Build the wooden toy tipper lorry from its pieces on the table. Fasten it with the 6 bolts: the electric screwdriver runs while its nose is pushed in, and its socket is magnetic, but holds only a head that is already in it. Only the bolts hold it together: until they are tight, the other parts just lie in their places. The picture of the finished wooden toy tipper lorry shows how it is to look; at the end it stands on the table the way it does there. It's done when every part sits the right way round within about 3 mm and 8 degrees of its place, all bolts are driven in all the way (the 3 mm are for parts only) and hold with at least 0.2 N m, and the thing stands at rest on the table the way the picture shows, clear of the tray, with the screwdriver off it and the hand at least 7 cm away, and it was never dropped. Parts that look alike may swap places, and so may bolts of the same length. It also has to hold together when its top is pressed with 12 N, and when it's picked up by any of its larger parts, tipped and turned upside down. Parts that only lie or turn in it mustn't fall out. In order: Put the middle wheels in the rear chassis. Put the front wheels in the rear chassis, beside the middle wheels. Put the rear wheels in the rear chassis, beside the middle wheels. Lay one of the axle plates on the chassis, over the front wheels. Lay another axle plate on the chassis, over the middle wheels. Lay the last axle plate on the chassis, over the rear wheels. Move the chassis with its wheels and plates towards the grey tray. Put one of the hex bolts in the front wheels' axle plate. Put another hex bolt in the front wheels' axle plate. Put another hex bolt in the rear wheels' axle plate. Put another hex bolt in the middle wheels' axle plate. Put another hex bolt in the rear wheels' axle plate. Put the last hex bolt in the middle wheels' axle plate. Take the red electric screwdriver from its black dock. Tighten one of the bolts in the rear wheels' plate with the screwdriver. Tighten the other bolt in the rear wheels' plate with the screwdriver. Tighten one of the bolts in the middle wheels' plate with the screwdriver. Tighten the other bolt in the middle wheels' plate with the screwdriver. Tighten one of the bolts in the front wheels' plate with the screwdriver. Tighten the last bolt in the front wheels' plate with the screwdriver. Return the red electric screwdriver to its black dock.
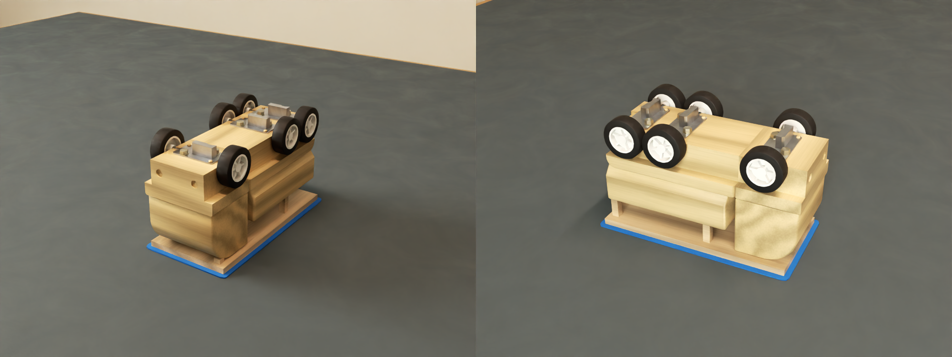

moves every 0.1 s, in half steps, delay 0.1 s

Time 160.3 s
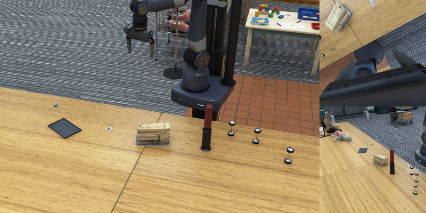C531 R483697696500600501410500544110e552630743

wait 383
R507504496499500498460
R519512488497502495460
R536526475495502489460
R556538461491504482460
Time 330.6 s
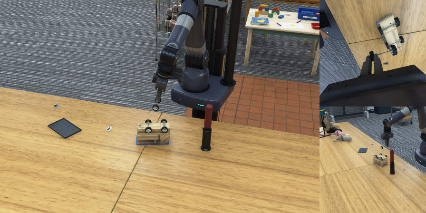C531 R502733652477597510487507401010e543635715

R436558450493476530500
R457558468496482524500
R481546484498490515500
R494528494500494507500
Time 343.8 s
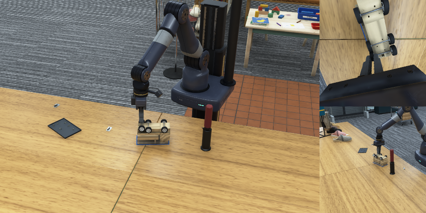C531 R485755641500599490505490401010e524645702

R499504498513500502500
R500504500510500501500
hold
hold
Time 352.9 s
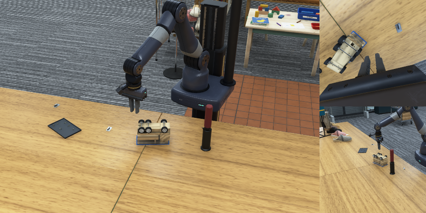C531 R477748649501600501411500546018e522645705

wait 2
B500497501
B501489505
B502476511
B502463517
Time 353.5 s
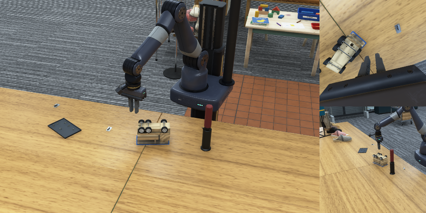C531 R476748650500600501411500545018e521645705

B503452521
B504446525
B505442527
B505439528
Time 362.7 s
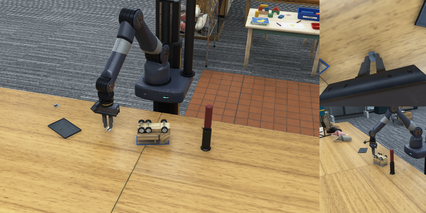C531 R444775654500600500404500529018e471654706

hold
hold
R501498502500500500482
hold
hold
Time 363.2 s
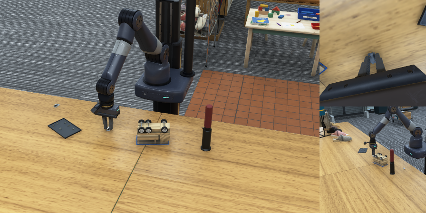C531 R444776654500600500404500529017e471655705

hold
hold
hold
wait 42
R501490502500502500500
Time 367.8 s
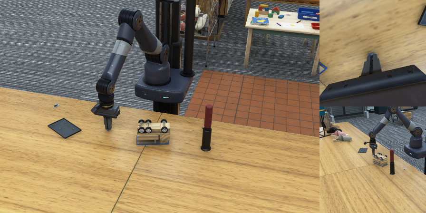C531 R444776654500600500404500529005e471655705

R501480502500506500500
R506472500500518500500
R515470499500534500500
R522468496500552500500
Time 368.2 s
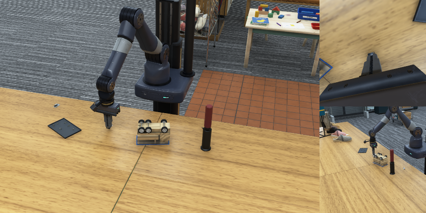C531 R445773654500600500406500535005e472654706

R528466494500566500500
R529468491500572500500
R529470493500574500500
R528470494500578500500
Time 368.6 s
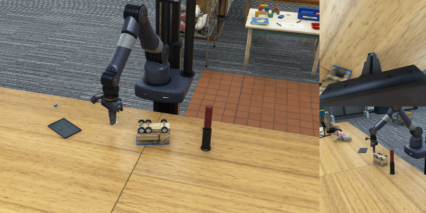C531 R451765652500600501438499578005e477650709

R525468492500578500500
R523470493500578500500
R526472494500576500500
R526472494500576500500
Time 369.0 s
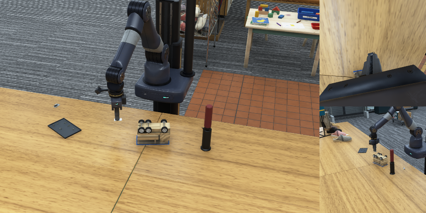C531 R457759650499600501492499600005e481647711

R526474494500578500500
R526474494500578500500
R527474492498576501500
R528472494498576501500
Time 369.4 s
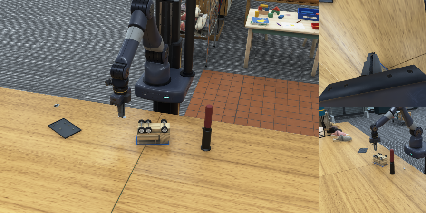C531 R463753648499600501549499587005e484645713

R526468494499576498500
R528466494499578498500
R530468495500574500500
R530470495500568500500
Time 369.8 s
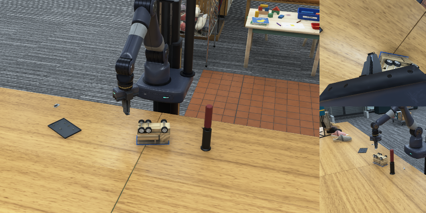C531 R469746647500600501589500546005e488643715

R528474496500556500500
R520478497500542500500
R514482497500528500500
R508488499500516500500
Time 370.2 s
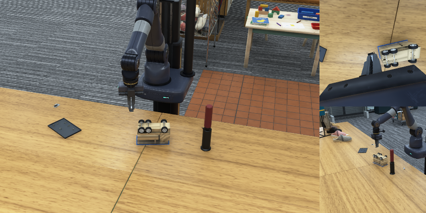C531 R474741645499600501600501509005e491641717

hold
hold
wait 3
B500501500
B500510500
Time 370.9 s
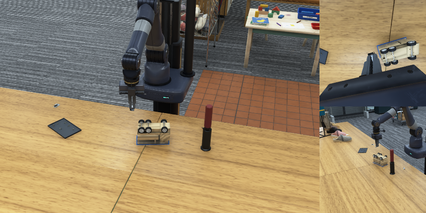C531 R475740645499600501600501504005e491641718

B500524501
B500539501
B500550502
B500555502
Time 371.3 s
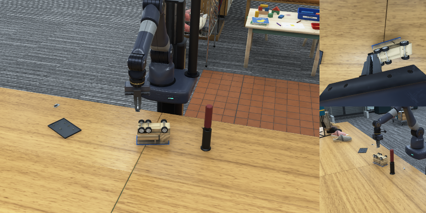C531 R484740643500600501600500505005e501641715

B500554502
B500547501
B500536501
B500522501
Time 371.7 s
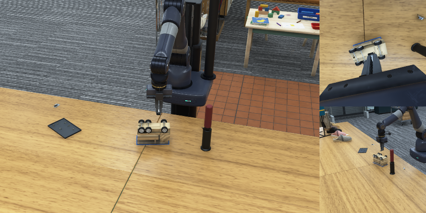C531 R508740636499600501600501505005e523641709

hold
hold
hold
hold
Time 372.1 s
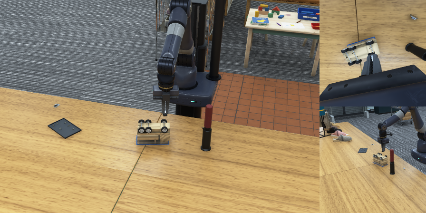C531 R512740635499600501600501505005e528641707

hold
hold
hold
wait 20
R497508503
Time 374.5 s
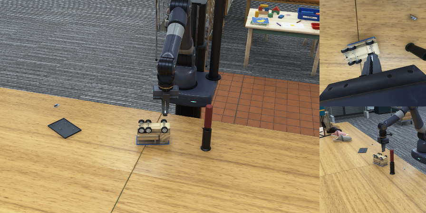C531 R513740635499600501600501505005e528641707

R495522504
R494540502
R494550502
R497548503
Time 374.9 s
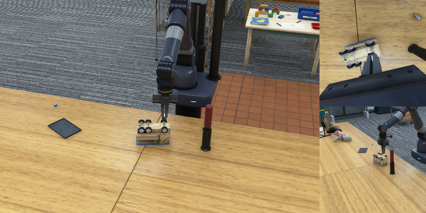C531 R512747635499600501600501505005e528642705

R499530503
R499516503
hold
hold
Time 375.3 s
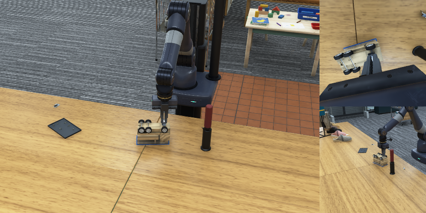C531 R511753635499600501600501505005e527644702

R501498502
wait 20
R500500500
R503506501497502499500
R503512501
R500510500
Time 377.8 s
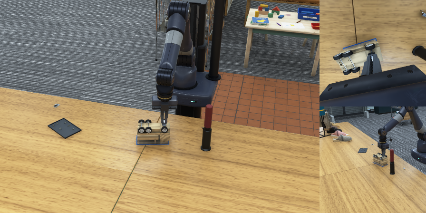C531 R512754635500600500600500505005e527645702

R500506500
hold
R501502502
hold
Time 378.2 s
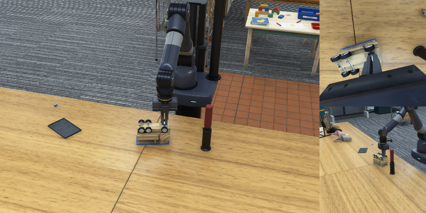C531 R512755635500600500600500504005e527645701

R498500501
R498500501
R500502500
hold
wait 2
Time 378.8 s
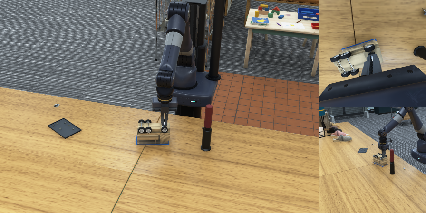C531 R512756635500600500600500504005e527645701

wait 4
R501500502
hold
R499502503
hold
R499504503
hold
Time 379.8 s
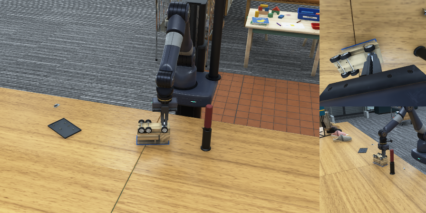C531 R512756635500600500600500505005e526645701

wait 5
R501502502500500500514
R501502502500500500507
hold
R498498501
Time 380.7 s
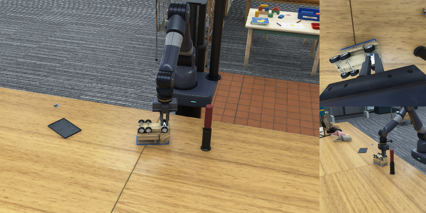C531 R512757635500600500600500504017e526645701

hold
hold
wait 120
R501498502
R501492502
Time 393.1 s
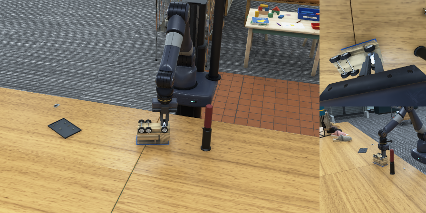C531 R512757635500600500600500505012e526645701

R501486502
R501478502500498500500
R501472504500492500500
R507476506500478500500
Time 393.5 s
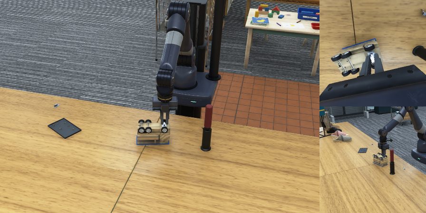C531 R512754635500600500600500505012e527644702

R514482510500460500500
R524490512502442499500
R529492515502432499500
R531496514501428502500
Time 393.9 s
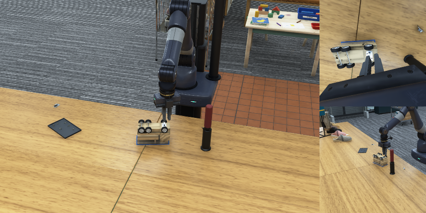C531 R515750637500600500594500534012e529642705

R530496512501424502500
R530496510500422500500
R528496511500424500536
R528498511500424500500
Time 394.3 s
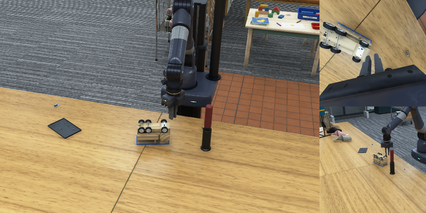C531 R522749639499600501561500580012e532641707

R527498509501424502500
R527498509501424502500
R528498511500422500500
R525498510500424500500
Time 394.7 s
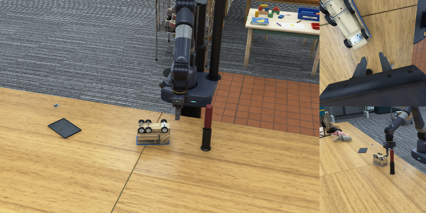C531 R529749641498600500506500600042e535640709

R522500509501424502500
R522500509501424502500
R523500511500424500500
R521500511500424500500
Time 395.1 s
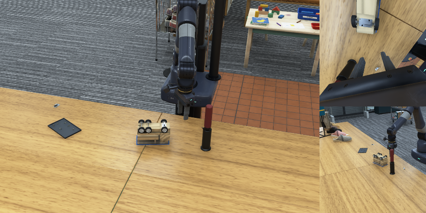C531 R534749643497600499450499586048e537639711

R523500511498422501500
R522500509498422501500
R521500511500424500500
R522500509500424500500
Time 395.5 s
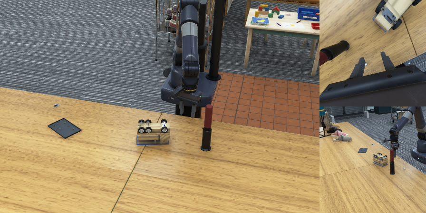C531 R539749645498600497410499544048e539638713

R522500507497424499500
R522502509497422499500
R523502511500424500500
R523504511500422500500
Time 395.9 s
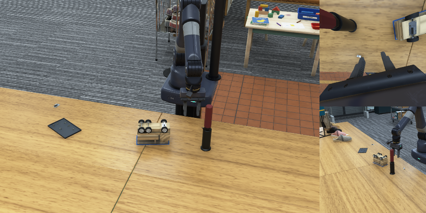C531 R544750647500600496401500487048e540637714

R521508511499424498500
R521508511499424498500
R522506509499424498500
R522506509499422498500
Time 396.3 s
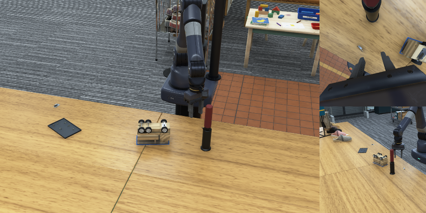C531 R549751649503600497425500434048e541637714

R521508509499424498500
R521510509499424498500
R521512509499422498500
R519516510499424498500
